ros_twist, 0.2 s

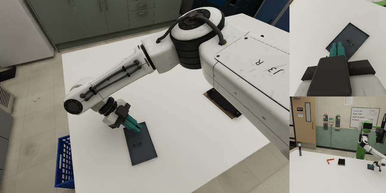R 713 104 43, -53 -51 -67, -69 72 0, 6. Base. Head -25 52. Camera 510 163 506, 56 -26 -79, -42 -91 0

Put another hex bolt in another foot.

twist: {linear: {x: -0.049, y: -0.166, z: 0.073}, angular: {x: 0.23, y: -0.27, z: -0.26}}
gripper: {position: 0.004}
cmd_vel: {linear: {x: 0.000, y: 0.000}, angular: {z: 0.00}}
head: {pan: 0.00, tilt: 0.00}
